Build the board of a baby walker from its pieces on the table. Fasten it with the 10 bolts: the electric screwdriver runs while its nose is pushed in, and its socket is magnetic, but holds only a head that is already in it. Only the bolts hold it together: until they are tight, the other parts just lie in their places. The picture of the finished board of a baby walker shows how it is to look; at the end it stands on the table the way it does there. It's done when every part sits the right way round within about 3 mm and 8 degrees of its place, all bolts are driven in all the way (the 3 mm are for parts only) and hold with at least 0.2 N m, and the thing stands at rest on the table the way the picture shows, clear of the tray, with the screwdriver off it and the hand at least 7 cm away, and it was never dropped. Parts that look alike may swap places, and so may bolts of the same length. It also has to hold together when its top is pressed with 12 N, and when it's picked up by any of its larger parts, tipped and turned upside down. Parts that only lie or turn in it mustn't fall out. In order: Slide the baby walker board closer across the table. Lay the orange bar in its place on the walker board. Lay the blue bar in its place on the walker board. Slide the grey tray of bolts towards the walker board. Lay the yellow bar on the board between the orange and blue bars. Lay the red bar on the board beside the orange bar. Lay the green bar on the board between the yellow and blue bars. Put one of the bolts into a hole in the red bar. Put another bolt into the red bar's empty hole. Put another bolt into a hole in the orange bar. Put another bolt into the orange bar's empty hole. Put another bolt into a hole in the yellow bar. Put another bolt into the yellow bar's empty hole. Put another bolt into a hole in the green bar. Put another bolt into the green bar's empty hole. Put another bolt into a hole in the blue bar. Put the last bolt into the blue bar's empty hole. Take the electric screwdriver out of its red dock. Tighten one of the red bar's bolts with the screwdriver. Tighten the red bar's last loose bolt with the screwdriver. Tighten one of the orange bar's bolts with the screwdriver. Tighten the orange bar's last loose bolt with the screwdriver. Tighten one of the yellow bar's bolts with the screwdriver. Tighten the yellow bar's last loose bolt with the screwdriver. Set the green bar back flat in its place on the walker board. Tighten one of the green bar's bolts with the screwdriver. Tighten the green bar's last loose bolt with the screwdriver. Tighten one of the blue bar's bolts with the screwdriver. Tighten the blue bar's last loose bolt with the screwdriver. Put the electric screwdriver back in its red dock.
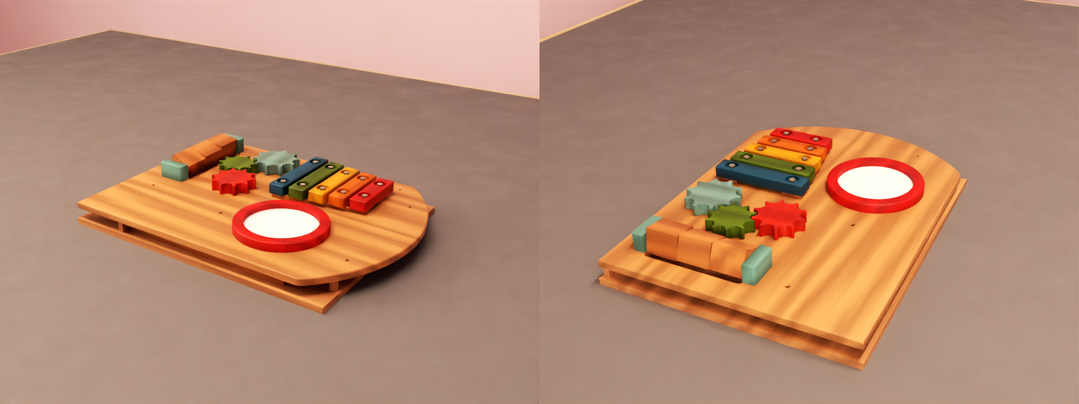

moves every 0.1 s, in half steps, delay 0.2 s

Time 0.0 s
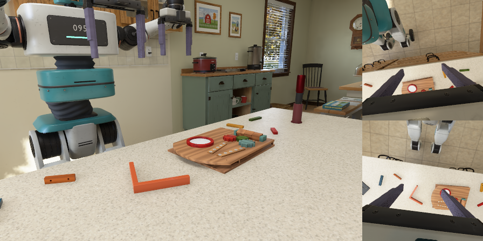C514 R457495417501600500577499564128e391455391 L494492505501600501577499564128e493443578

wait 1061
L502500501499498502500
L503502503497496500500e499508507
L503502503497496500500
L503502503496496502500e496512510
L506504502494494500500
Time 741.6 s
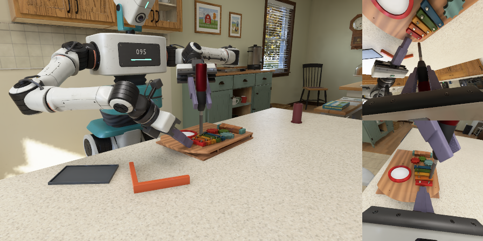C514 R505561420560564548563499423000e393521411 L514531415508559419600499510030e556495528

hold
hold
hold
hold
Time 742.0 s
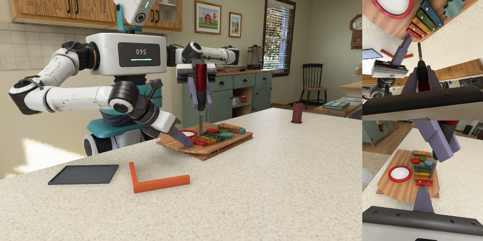C514 R505561420560564548563499423000e393521411 L514531415508559419600499510030e556495528

hold
hold
hold
hold
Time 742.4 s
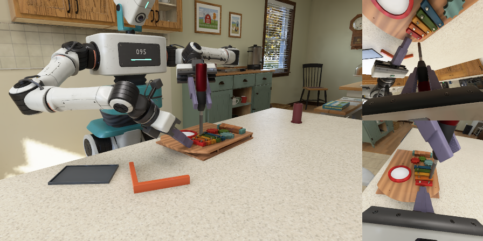C514 R505561420560564548563499423000e393521411 L514531415508559419600499510030e556495528

hold
hold
hold
hold
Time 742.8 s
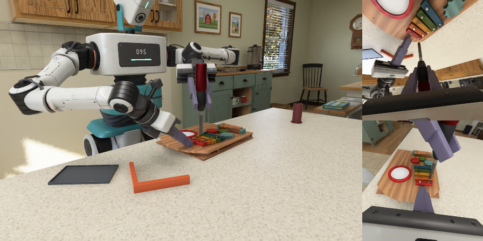C514 R505561420560564548563499423000e393521411 L514531415508559419600499510030e556495528

hold
hold
hold
hold
hold
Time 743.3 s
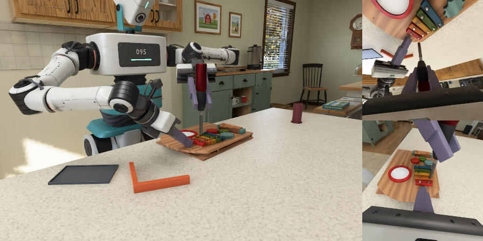C514 R505561420560564548563499423000e393521411 L514531415508559419600499510030e556495528

hold
hold
hold
hold
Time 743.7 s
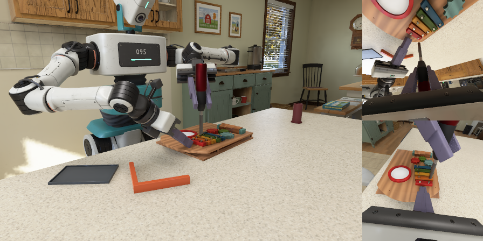C514 R505561420560564548563499423000e393521411 L514531415508559419600499510030e556495528

hold
hold
hold
hold
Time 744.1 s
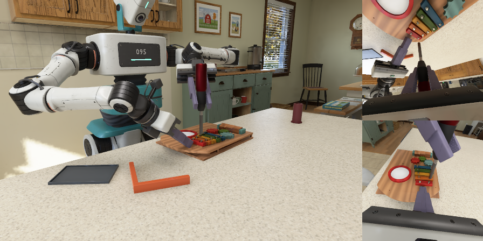C514 R505561420560564548563499423000e393521411 L514531415508559419600499510030e556495528

hold
hold
hold
hold
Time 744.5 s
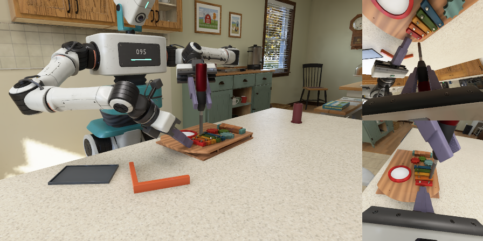C514 R505561420560564548563499423000e393521411 L514531415508559419600499510030e556495528

hold
hold
hold
hold
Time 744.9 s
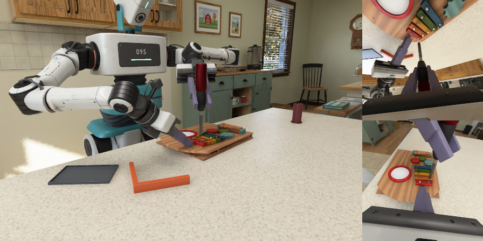C514 R505561420560564548563499423000e393521411 L514531415508559419600499510030e556495528

hold
hold
hold
hold
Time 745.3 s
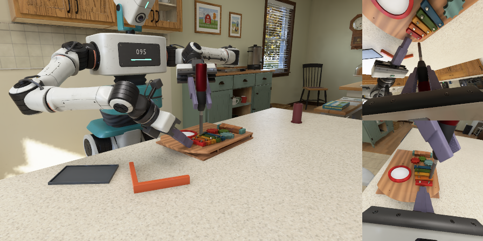C514 R505561420560564548563499423000e393521411 L514531415508559419600499510030e556495528

hold
hold
hold
hold
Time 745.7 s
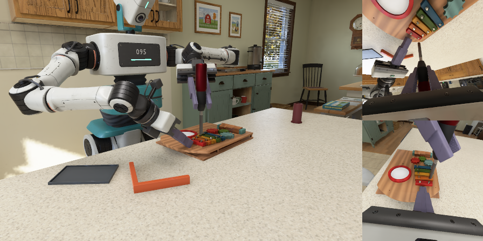C514 R505561420560564548563499423000e393521411 L514531415508559419600499510030e556495528

hold
hold
hold
hold
hold
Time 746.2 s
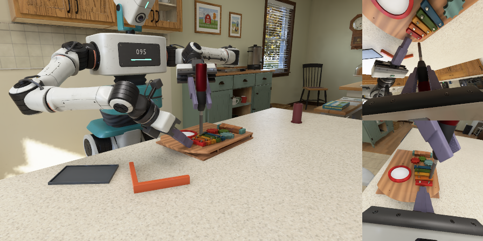C514 R505561420560564548563499423000e393521411 L514531415508559419600499510030e556495528

hold
hold
hold
hold
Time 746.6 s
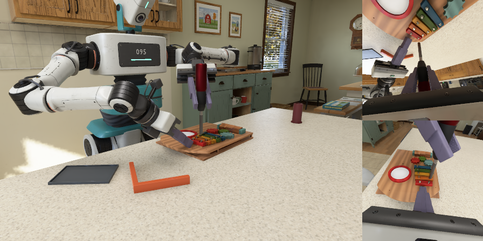C514 R505561420560564548563499423000e393521411 L514531415508559419600499510030e556495528

hold
hold
hold
hold
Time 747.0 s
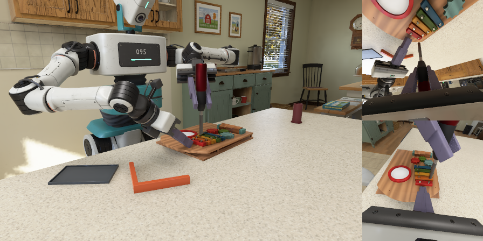C514 R505561420560564548563499423000e393521411 L514531415508559419600499510030e556495528

hold
hold
hold
hold
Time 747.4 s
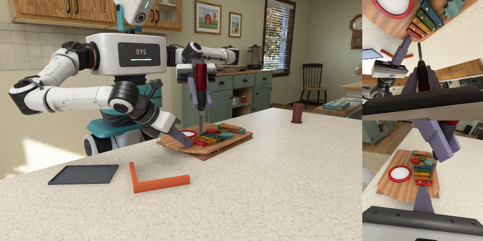C514 R505561420560564548563499423000e393521411 L514531415508559419600499510030e556495528

hold
hold
hold
hold
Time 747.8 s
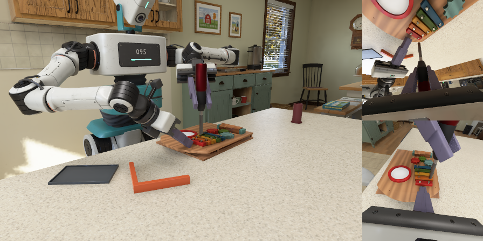C514 R505561420560564548563499423000e393521411 L514531415508559419600499510030e556495528

hold
hold
hold
hold
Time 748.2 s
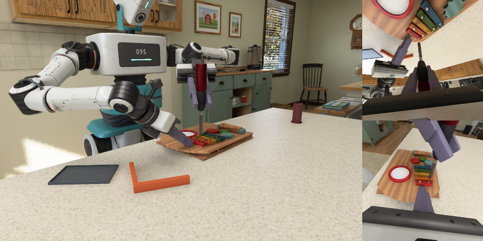C514 R505561420560564548563499423000e393521411 L514531415508559419600499510030e556495528

hold
hold
hold
hold
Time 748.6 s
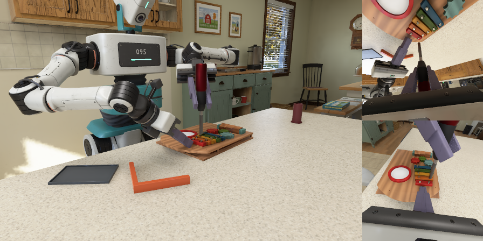C514 R505561420560564548563499423000e393521411 L514531415508559419600499510030e556495528

hold
hold
hold
hold
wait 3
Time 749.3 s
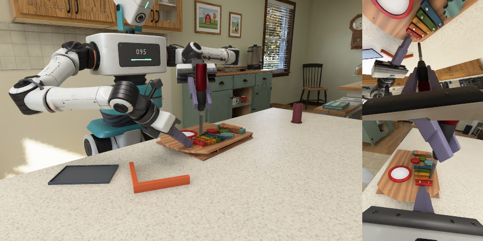C514 R505561420560564548563499423000e393521411 L514531415508559419600499510030e556495528

hold
hold
hold
hold
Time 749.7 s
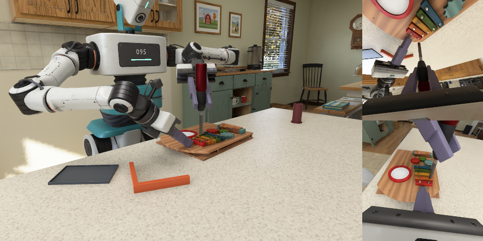C514 R505561420560564548563499423000e393521411 L514531415508559419600499510030e556495528

hold
hold
hold
hold
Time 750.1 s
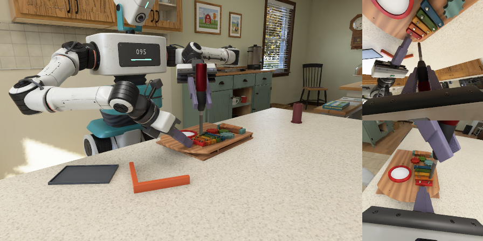C514 R505561420560564548563499423000e393521411 L514531415508559419600499510030e556495528

hold
hold
hold
hold
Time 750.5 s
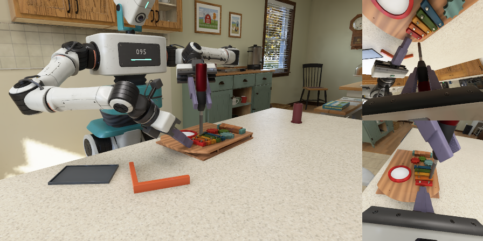C514 R505561420560564548563499423000e393521411 L514531415508559419600499510030e556495528

hold
hold
hold
hold
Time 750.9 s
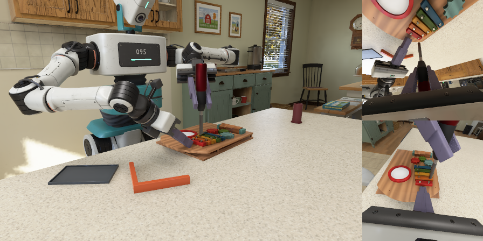C514 R505561420560564548563499423000e393521411 L514531415508559419600499510030e556495528

hold
hold
hold
hold
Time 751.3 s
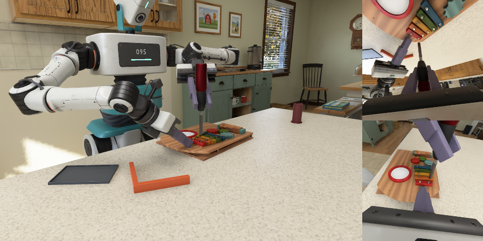C514 R505561420560564548563499423000e393521411 L514531415508559419600499510030e556495528

hold
hold
hold
hold
hold
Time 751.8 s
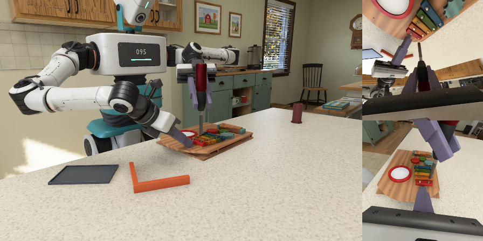C514 R505561420560564548563499423000e393521411 L514531415508559419600499510030e556495528

hold
hold
hold
hold
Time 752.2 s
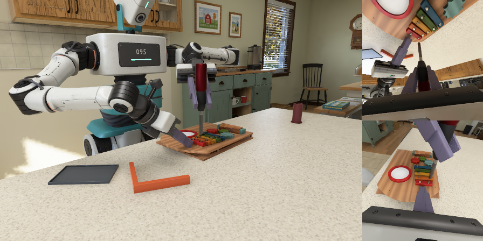C514 R505561420560564548563499423000e393521411 L514531415508559419600499510030e556495528

hold
hold
hold
hold
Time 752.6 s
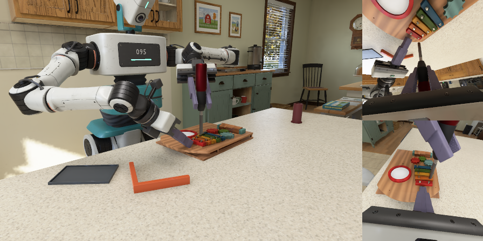C514 R505561420560564548563499423000e393521411 L514531415508559419600499510030e556495528

hold
hold
hold
hold
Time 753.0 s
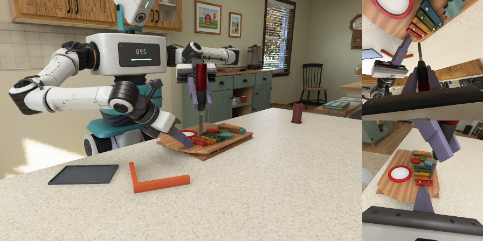C514 R505561420560564548563499423000e393521411 L514531415508559419600499510030e556495528

hold
hold
hold
hold
hold
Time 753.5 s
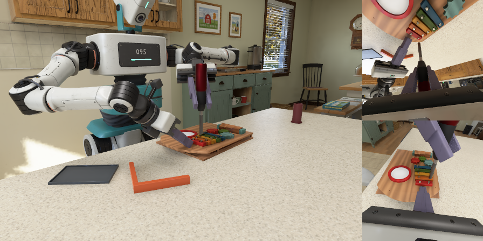C514 R505561420560564548563499423000e393521411 L514531415508559419600499510030e556495528

hold
hold
hold
hold
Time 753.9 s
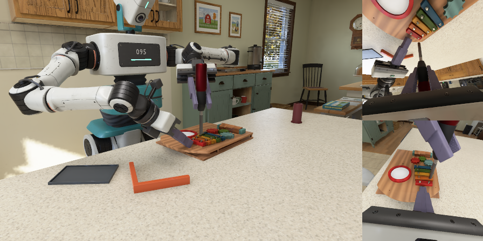C514 R505561420560564548563499423000e393521411 L514531415508559419600499510030e556495528

hold
L500504500
L500512500
L502518501
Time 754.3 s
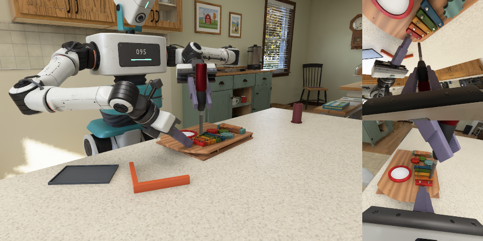C514 R505561420560564548563499423000e393521411 L514531415508559419600499510030e556495528

L503518500
L503514500
L500510500
L499508502
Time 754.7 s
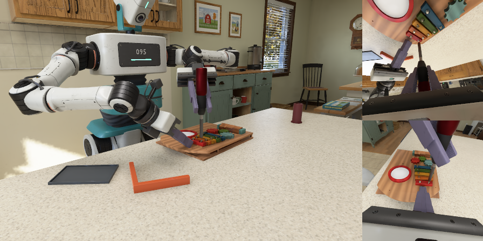C514 R505561420560564548563499423000e393521411 L515535415508559419600499509030e556497529

hold
L500502500
hold
L500502500
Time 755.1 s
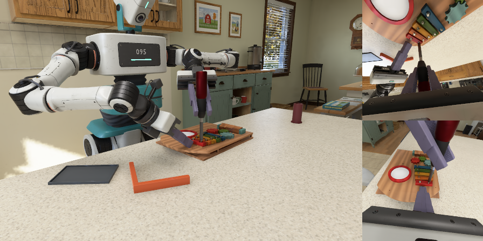C514 R505561420560564548563499423000e393521411 L515537415508559419600499510030e556498529

hold
L496500499
L496502499
L497504497
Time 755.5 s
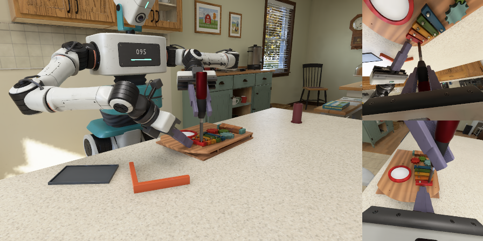C514 R505561420560564548563499423000e393521411 L514537415508559419600499510030e556498529

L498504499
hold
L500506500
hold
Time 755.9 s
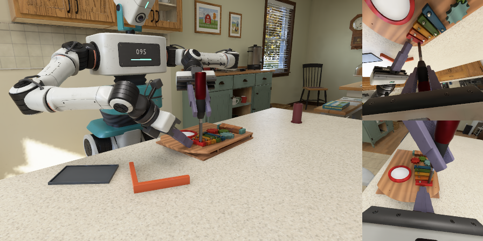C514 R505561420560564548563499423000e393521411 L514537415509559420600498510030e556498528

hold
hold
hold
hold
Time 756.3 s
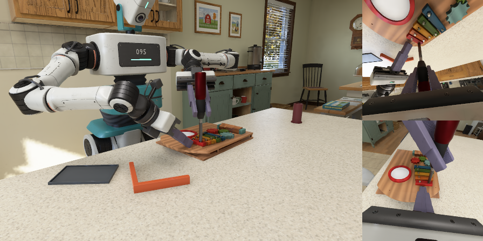C514 R505561420560564548563499423000e393521411 L514537415509559419600498509030e556498528

L501504498
L501500498
L500494497
L500492497
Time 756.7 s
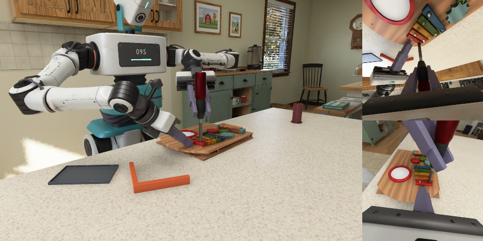C514 R505561420560564548563499423000e393521411 L514537415508559420600499509030e556498528

hold
L502496501
L502502501
L500506500
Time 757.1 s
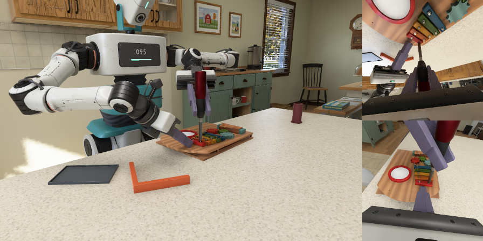C514 R505561420560564548563499423000e393521411 L514536415508559420600499509030e556498528

L500506500
L502506501
L500508503
L502510501
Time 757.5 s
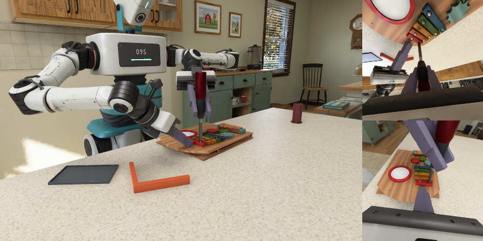C514 R505561420560564548563499423000e393521411 L514537415508558419600499509030e556499528

hold
hold
hold
L502510501
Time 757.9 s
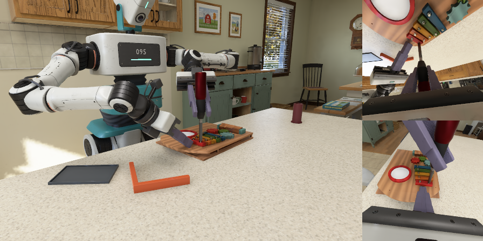C514 R505561420560564548563499423000e393521411 L514537415508558419600499509030e556499529

hold
hold
L500510500
L500512500
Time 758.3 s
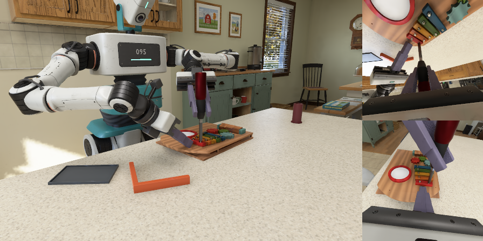C514 R505561420560564548563499423000e393521411 L514537415508558419600499509030e556499529

hold
hold
L504512501
L504512501501500498500
